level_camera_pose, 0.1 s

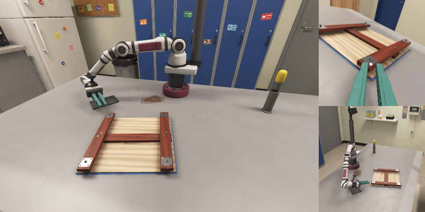R -289 371 629, 58 24 -78, -78 -12 -61, 14. Camera 434, -1 52 85, 100 2 0
R428593407558524422422488439014

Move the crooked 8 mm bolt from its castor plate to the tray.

R428593407558526423422489438014
